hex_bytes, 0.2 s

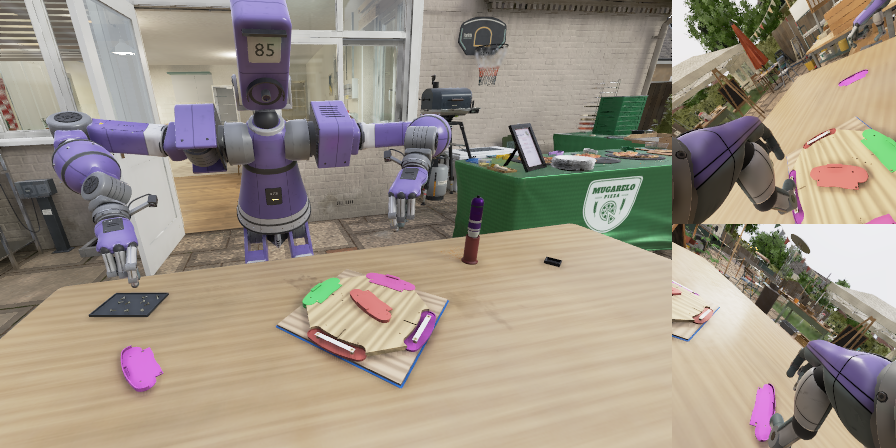R -416 321 536, 14 97 -22, 53 -26 -81, 37, tips 15 11 114, 15 83 114, 6 43 75, -10 40 66. L 134 260 639, -4 99 -15, 44 15 88, 18, tips 16 -23 115, 16 -70 116, 6 -43 69, -10 -40 61. Base. Camera 464, -1 36 93, 100 3 0

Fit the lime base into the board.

8008008008008008009E18008008008008008008008008008008008008567449A078683A9DACEC8008008008008008008007FF7E98007F97DD800800800
